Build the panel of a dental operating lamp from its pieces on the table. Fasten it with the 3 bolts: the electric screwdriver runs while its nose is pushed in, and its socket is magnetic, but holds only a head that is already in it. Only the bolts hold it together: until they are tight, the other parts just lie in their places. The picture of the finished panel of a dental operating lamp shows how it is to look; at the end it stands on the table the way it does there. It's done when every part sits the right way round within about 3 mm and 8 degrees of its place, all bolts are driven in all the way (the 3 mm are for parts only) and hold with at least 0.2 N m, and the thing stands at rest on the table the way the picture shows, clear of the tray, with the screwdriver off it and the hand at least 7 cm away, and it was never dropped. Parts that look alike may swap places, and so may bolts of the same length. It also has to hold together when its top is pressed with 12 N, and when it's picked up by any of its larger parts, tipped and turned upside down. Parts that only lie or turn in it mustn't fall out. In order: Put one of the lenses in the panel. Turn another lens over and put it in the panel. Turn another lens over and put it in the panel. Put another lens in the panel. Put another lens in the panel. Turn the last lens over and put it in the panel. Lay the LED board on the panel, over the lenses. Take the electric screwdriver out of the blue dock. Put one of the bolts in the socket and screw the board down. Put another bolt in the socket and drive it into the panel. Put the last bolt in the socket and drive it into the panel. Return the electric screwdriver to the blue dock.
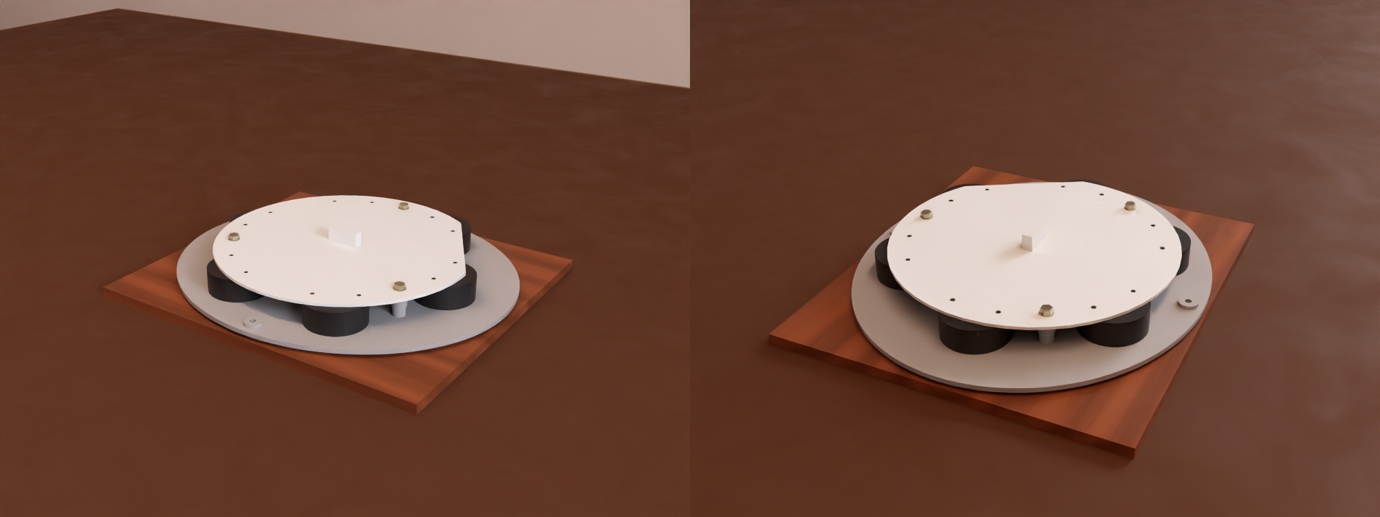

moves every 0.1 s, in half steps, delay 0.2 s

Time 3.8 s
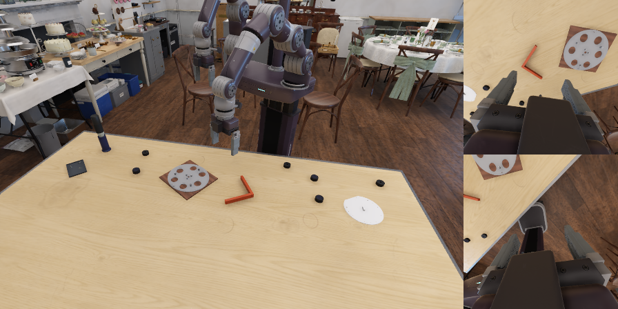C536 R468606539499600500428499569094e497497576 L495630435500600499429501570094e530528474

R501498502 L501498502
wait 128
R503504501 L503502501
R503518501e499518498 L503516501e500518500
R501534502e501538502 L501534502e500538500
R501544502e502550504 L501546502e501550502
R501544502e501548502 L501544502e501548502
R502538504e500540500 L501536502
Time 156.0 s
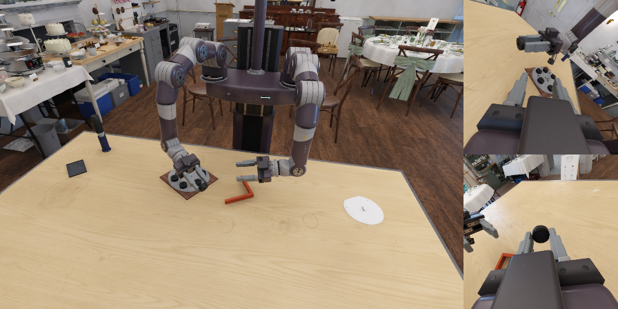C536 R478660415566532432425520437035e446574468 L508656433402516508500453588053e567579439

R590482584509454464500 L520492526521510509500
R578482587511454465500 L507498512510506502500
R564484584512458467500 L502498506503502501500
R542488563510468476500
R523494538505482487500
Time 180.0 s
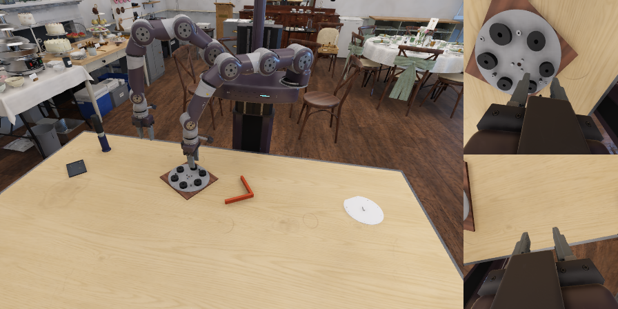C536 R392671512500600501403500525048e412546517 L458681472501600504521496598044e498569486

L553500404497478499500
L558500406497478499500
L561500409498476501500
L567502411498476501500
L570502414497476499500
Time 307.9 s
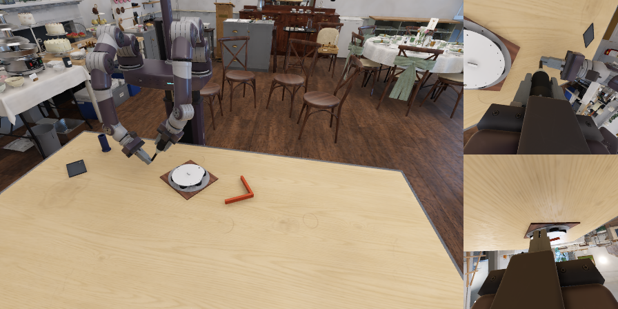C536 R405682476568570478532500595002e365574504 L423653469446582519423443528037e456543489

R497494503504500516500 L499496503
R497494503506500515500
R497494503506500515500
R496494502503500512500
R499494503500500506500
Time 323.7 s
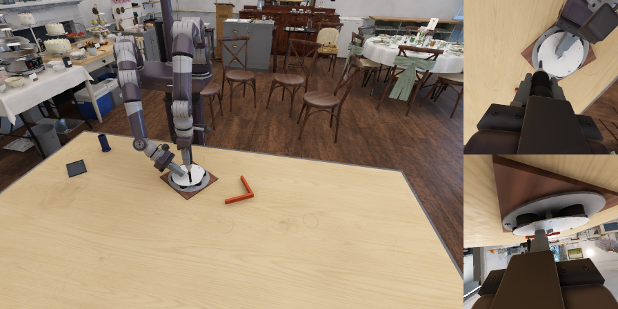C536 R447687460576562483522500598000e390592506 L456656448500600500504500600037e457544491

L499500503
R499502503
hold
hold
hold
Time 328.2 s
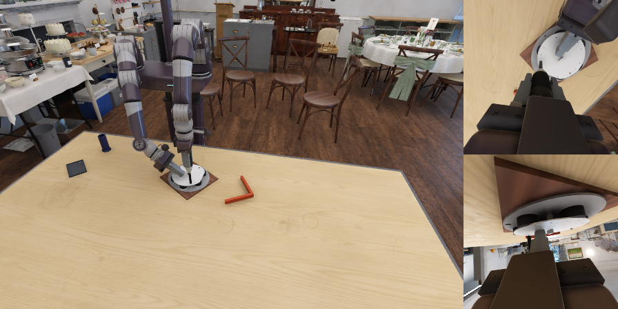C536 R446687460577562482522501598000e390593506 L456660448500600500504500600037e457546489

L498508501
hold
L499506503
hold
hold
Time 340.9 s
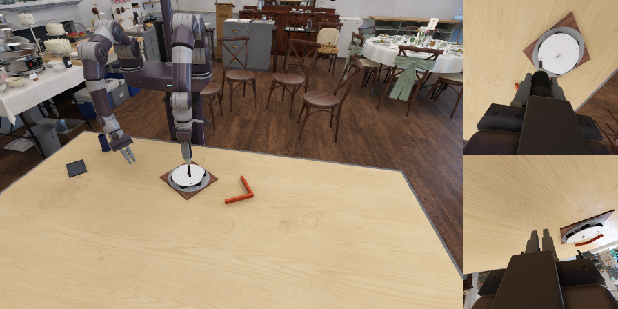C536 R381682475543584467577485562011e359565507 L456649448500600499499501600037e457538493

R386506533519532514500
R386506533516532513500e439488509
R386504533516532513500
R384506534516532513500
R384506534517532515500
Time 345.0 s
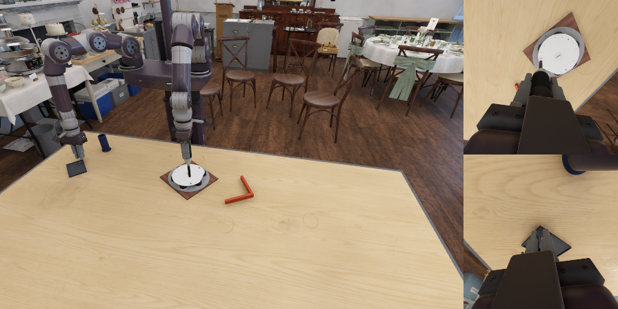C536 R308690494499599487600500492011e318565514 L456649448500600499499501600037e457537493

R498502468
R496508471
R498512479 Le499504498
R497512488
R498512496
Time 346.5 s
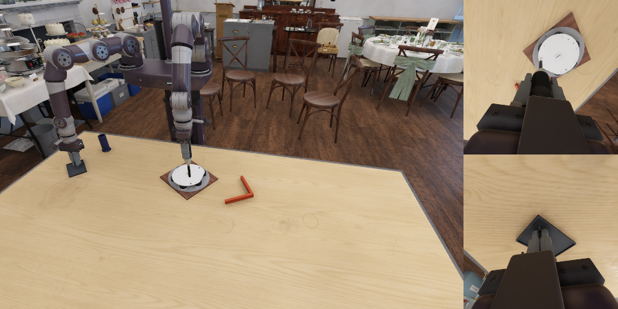C536 R307694486498599486600501492006e320571512 L456649448500600499499501600037e457537493

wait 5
R503492503
R504486500
R503484488
R503488477500498500500
R501494471
R501500471
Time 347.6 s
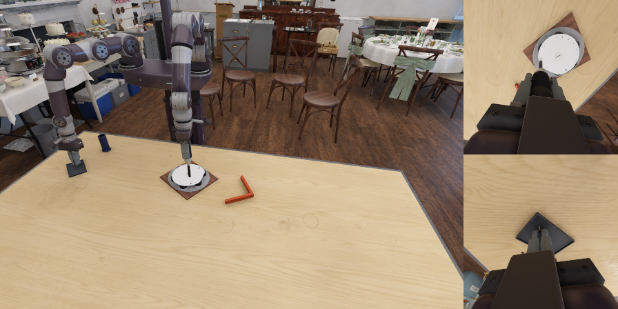C536 R307692483498599486600501493006e322569511 L456649448500600499499501600037e457537493

R501506482
R500510494
R500508500
R501504502
R501500502
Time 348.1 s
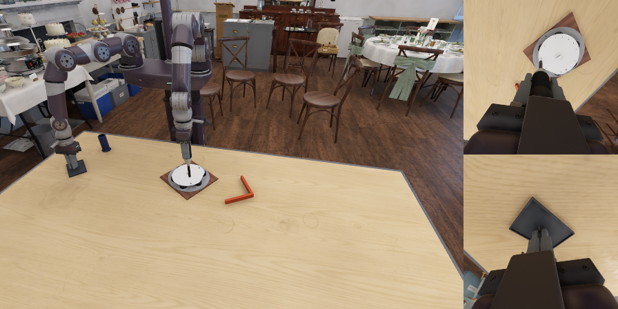C536 R307694478498599486600501493006e323573510 L456649448500600499499501600037e457537493

hold
hold
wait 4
R502498504500500500505
hold
hold
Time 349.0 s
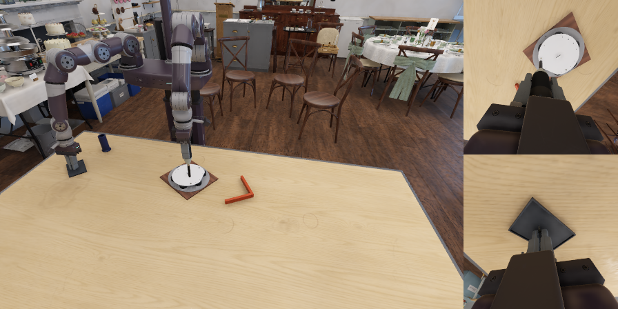C536 R307694478498599486600501493006e323573510 L456649448500600499499501600037e457537493

R501498502
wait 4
R502494504
R501482508504500498500
R501472513510500498505
R504468524523500497500
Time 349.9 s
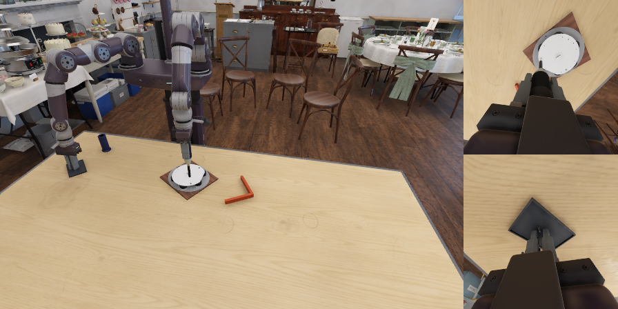C536 R307694479498599486600501493011e323572510 L456649448500600499499501600037e457537493

R502470536535500496496
R500486535533502497500
R499504524523502499500
R502512514513500499500
R500510506
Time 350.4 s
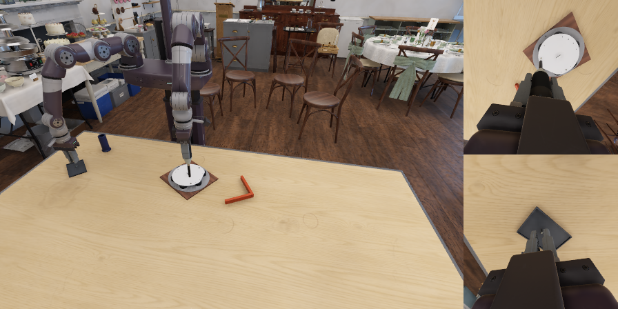C536 R307688484501600506600500493013e324569509 L456649448500600499499501600037e457537493

hold
hold
hold
hold
hold
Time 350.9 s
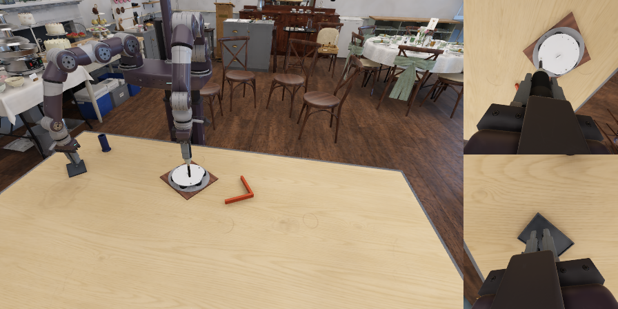C536 R307690486501599512600500493013e325573509 L456649448500600499499501600037e457537493

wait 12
R501502502501500502500
R503506503501502502500
R504510505
R504514505500502500500
R502516504
R501512502
R501506502
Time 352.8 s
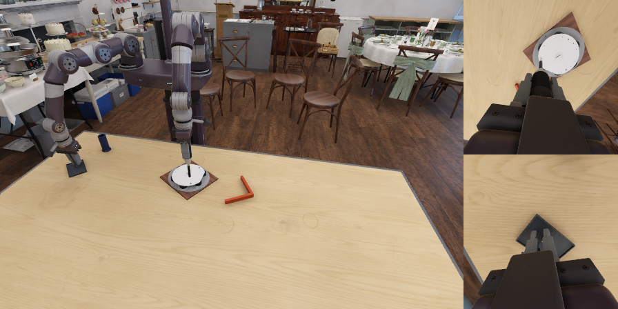C536 R308693486501599512600500491013e325576508 L456649448500600499499501600037e457537493

R501502502
R501500502
hold
R501498502500500500496
hold
R501500502500500500497
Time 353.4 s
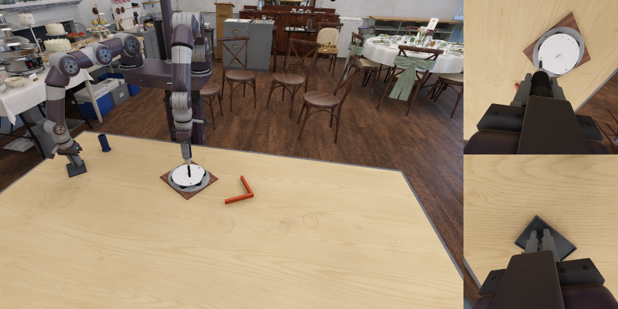C536 R308695486501599512600500491013e325577509 L456649448500600499499501600037e457537493

hold
hold
hold
hold
hold
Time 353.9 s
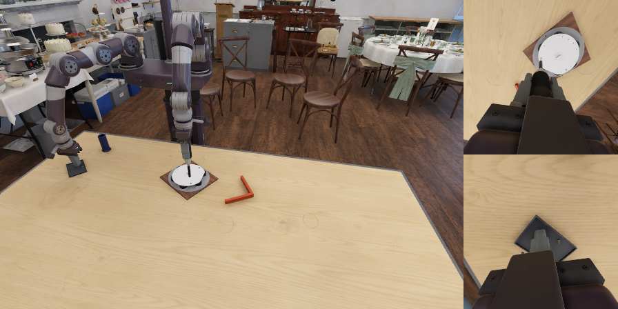C536 R308695486501599512600500491000e325577509 L456649448500600499499501600037e457537493

hold
hold
hold
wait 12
R502498504500500500513
hold
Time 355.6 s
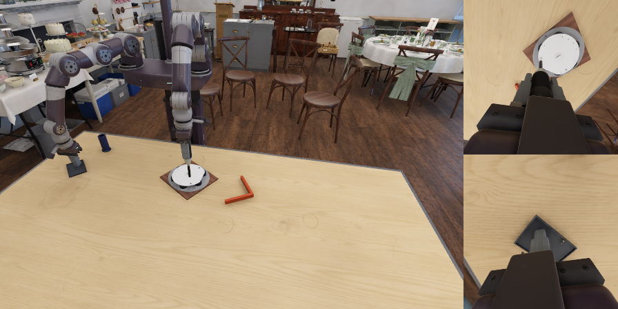C536 R308695486501599512600500491000e325577509 L456649448500600499499501600037e457537493

hold
hold
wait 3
R501492502
R501482502498498501500
R499470498498488501500
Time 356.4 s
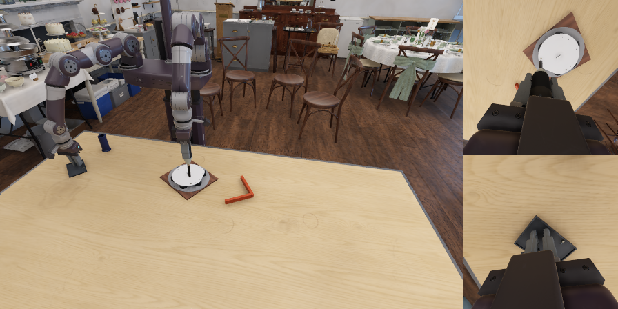C536 R308694486501599513600500491013e325577508 L456649448500600499499501600037e457537493

R498464496499474498500
R497470493499456498500
R495482489498442496500
R495490487498436496500
R495494487498434496500
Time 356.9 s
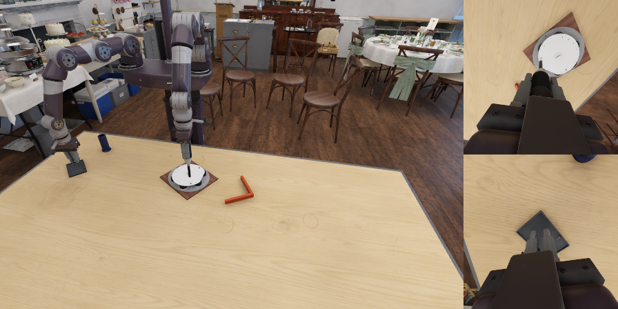C536 R307688484498599511598499521013e326570508 L456649448500600499499501600037e457537493

R495494487498434496500
R495494489498434494500
R495492487496434495500
R495494487497434497500
R495494487498434496500
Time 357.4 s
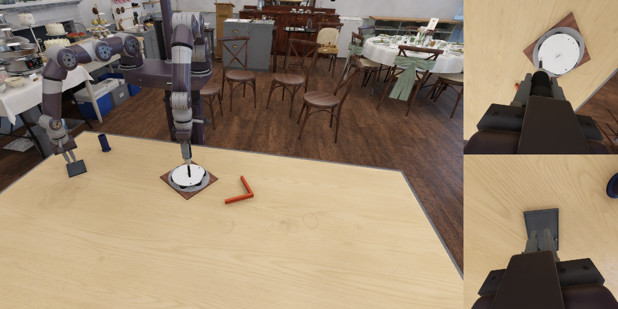C536 R306687480496600508568497574013e326570508 L456649448500600499499501600037e457537493

R496494486498434496500
R497492488498434494500
R497492488496434495500
R495494489497434497500
R497494488498434496500
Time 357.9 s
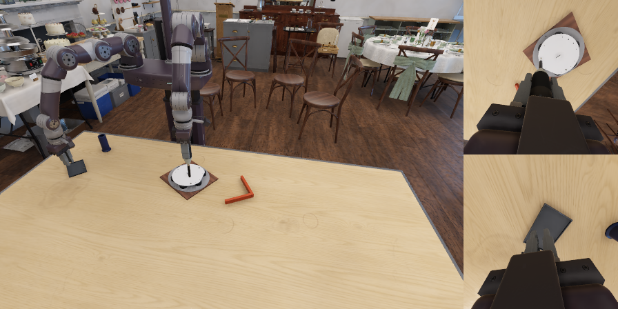C536 R305685477496600504519496598013e326570508 L456649448500600499499501600037e457537493

R496492486498434496500
R496492486497434497500
R495494489496436495500
R496494491498444496500
R497494493499460498500
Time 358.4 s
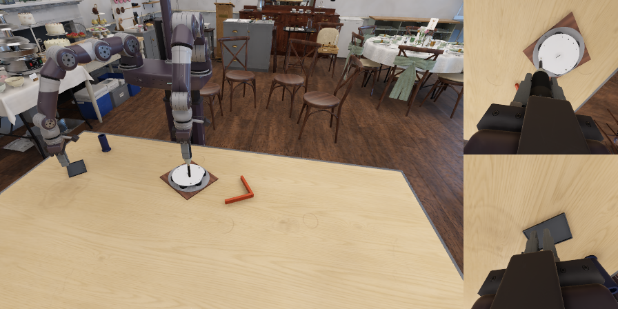C536 R304684473498600501459499591013e326570508 L456649448500600499499501600037e457537493

R500496496499474498500
hold
hold
hold
hold
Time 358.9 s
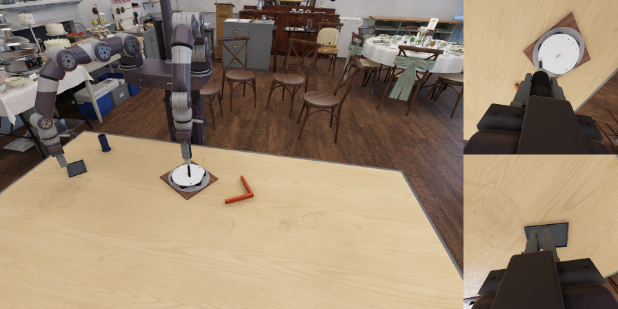C536 R303684471500600500436500577013e325571508 L456649448500600499499501600037e457537493

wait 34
R502498504500498500500
R509500507497494503500
R522502510495490504500
R543506519492482508500
R557512526489474511500
R551520524489476511500
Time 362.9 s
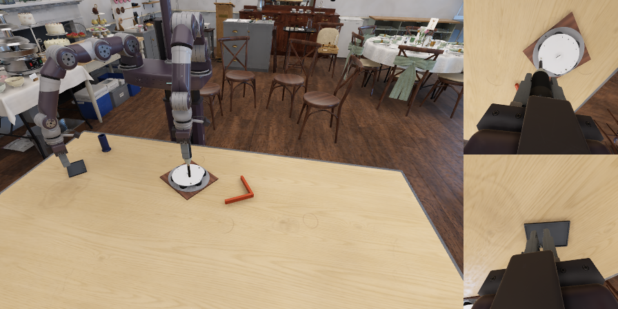C536 R306684472498600497432500574013e326569508 L456649448500600499499501600037e457537493

R533524516492484508500
R517520508497492503500
R506512504
R502506504
hold
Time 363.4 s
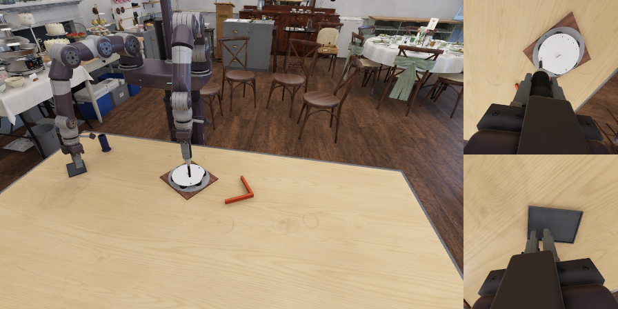C536 R316690476492599490422500562013e331568505 L456649448500600499499501600037e457537493

hold
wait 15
R501502502
R499506503
R499510503498498501500
R498514501
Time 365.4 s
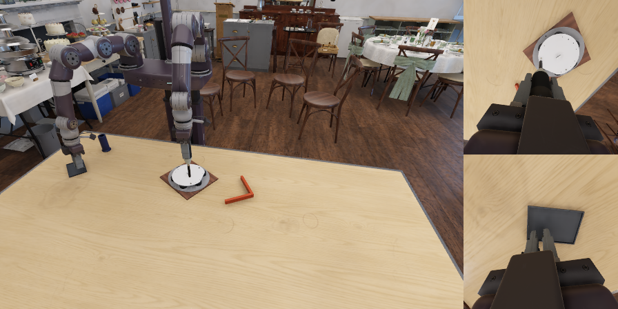C536 R316691477492599490422500562013e331569505 L456649448500600499499501600037e457537493

R499514503
R499510503
R501504502
R501502502
hold
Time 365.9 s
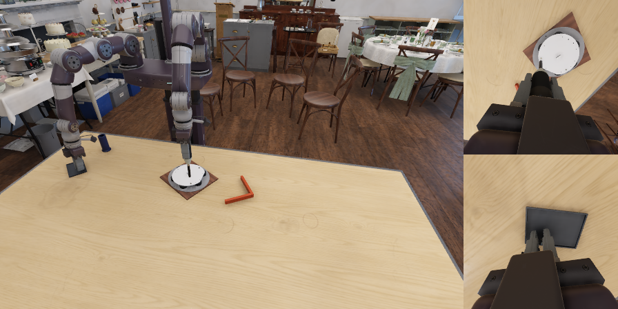C536 R315694477492599490421500562013e331572505 L456649448500600499499501600037e457537493

hold
R501498502500500500495
hold
hold
R501498502500500500497
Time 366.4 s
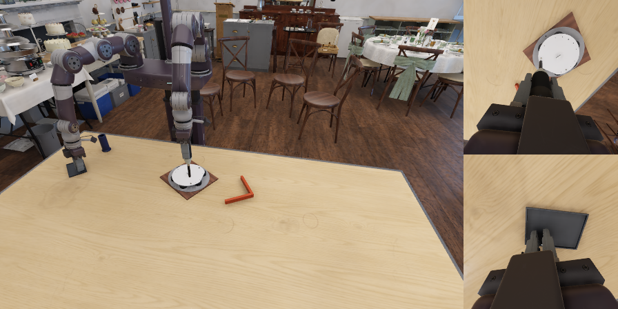C536 R315695477492599490421500562006e331573505 L456649448500600499499501600037e457537493

hold
hold
hold
R501498502500500500497
hold
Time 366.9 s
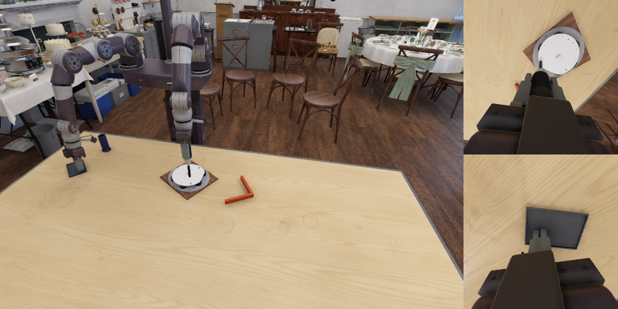C536 R315695476492599490421500562002e331573505 L456649448500600499499501600037e457537493

hold
R501498502500500500504
hold
hold
hold
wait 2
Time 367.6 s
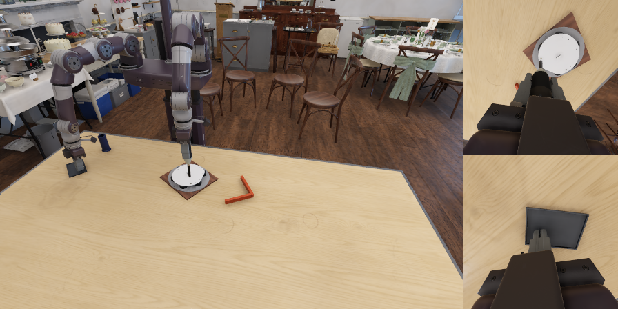C536 R315695476492599490421500562002e331573505 L456649448500600499499501600037e457537493

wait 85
R499496503500500500490 L499496503500498500500
R501492502 L492496508503492501500
R503484501 L485498515506484504500
R510466502500502496500 L468500527511470511500
R523452503501508493500 L453502537517456515500
R555458507507520482500 L444504543520448517500
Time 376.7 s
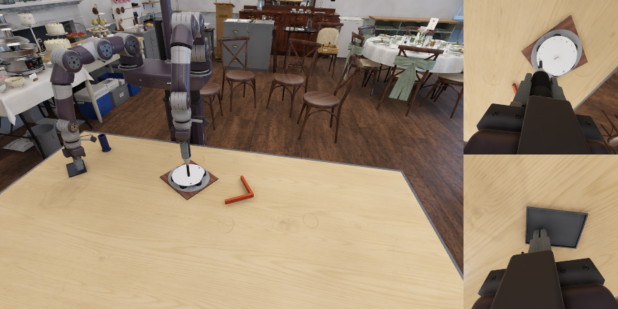C536 R316693476492599490421500562002e331569505 L453649450498600502490498599037e456537493

R586472507512530471500 L441504545522444521500
R607486507513536464500 L439502545522442521500
R620496506513540460500 L438502544522440521500
R623498504514544457500 L438502544522440521500
R623498504514544455500 L437502542522442521500
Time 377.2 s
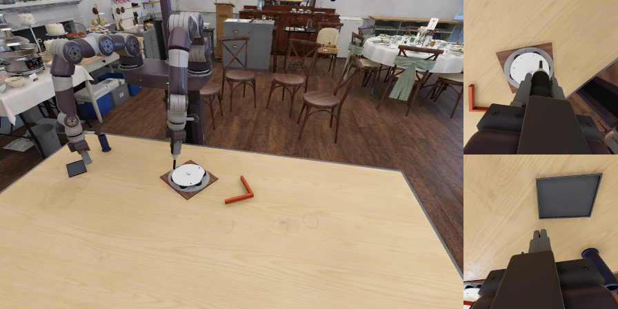C536 R335685478512599498439508579002e338563503 L438651461477596514447475581037e454539493

R624498506514544455500 L437500542523442519500
R622496505514544455500 L441500540523442519500
R619494504514544457500 L445500539521444519500
R618492502514544457500 L451500534519450518500
R616494501513542458500 L465498526514464513500
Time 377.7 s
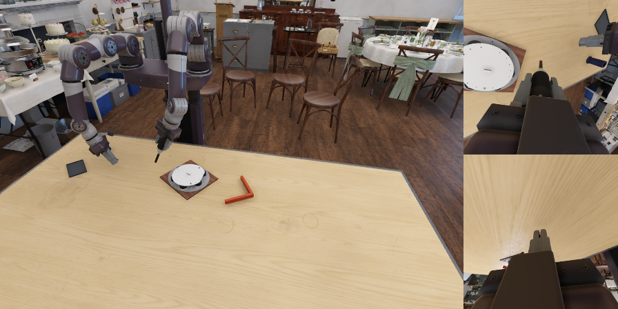C536 R367685479547588500479511597002e346569500 L421652471453587513421451537037e452540495

R602494500510538463500 L478498516508480508500
R572496502508528473500 L491496508504492505500
R542496502506516482500 L500496504501496502500
R518498501
R505498502 L501496502
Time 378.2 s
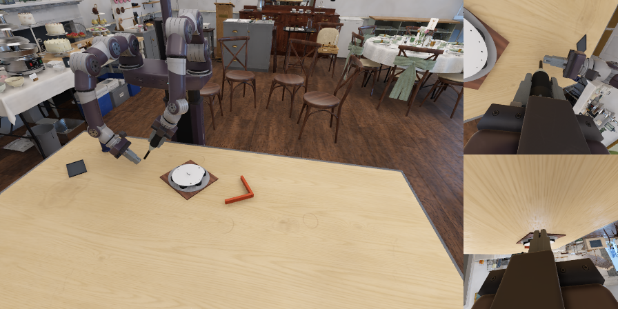C536 R391684480569571490512501599002e353575499 L414653475443581509420442513037e451541496

R501498502500502500500
hold
hold
hold
hold
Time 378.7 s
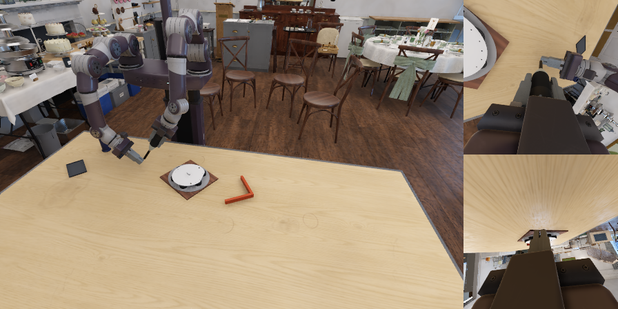C536 R393684479571570490515500599002e353576499 L415653475443582508419442513037e451541496

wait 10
R501496502
R504494500
R506494500
R506492500
R506492500
R504494500
R504494498
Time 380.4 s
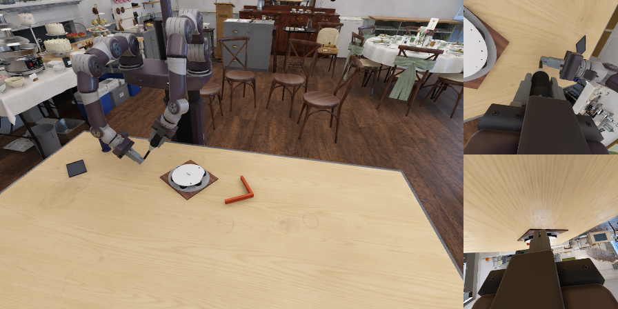C536 R394683479571570489515500599002e355574499 L415653475443582508419442513037e451541496

R503492501
R503492501
R503492501
R504494498
R504496498
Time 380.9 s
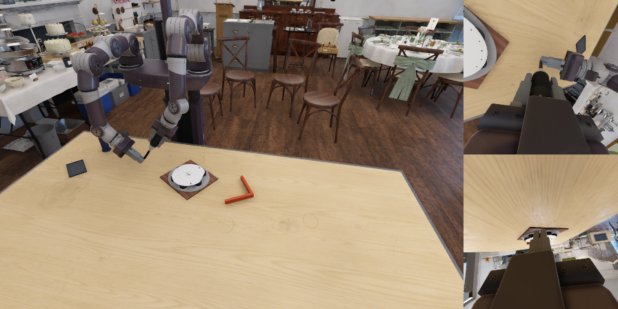C536 R395682479570570490515500599002e355573499 L415653475443582508419442513037e452541496

R505496502
R504496505
R503498503
R504498498
R504498500
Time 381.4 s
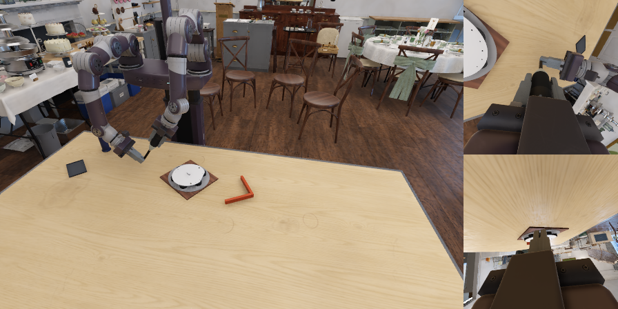C536 R395682479570571489515500599002e356573499 L415652475443582509419442513037e452541496

R504496505
R502494504499500503500
R498494501499500509500
R498494501502500514500
R497492503503500516500
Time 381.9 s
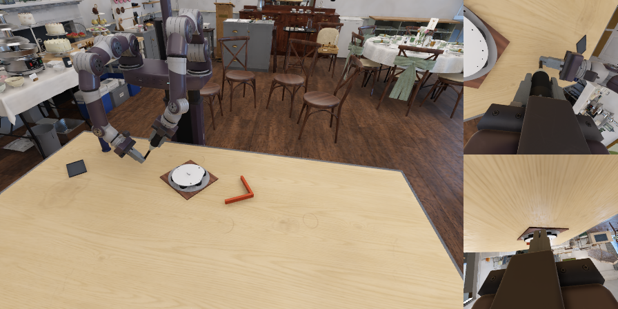C536 R396682479569572489515501599002e357572498 L415653475443582509419442513037e452541496

R497492503503500516500
R496492502502500514500
R498494501501500508500
hold
hold
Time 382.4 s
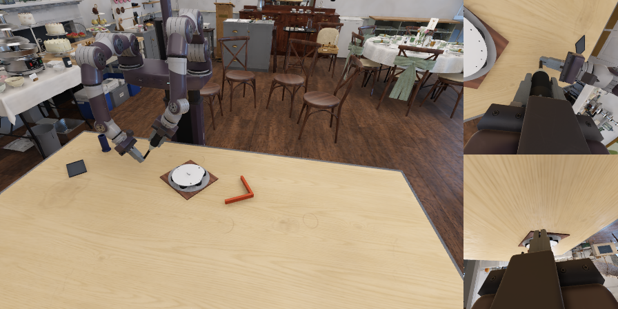C536 R395682479558581491515501599002e362567498 L415652475442581509420442513037e452541496

R501494502
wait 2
L499500503494510500500
L497498503484522503500
L497498503477530503500
L497498503477532503500
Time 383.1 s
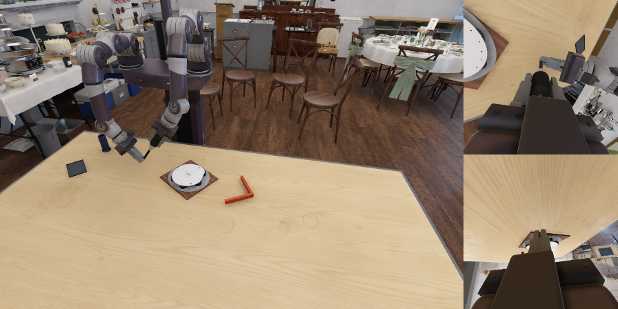C536 R395681479557581491515501599001e362566498 L415652475442581509421442519037e452541496

L499498503477532503500
L499498503476532504500
L499498503476534504500
L499498503477534503500
L499498503477532503500
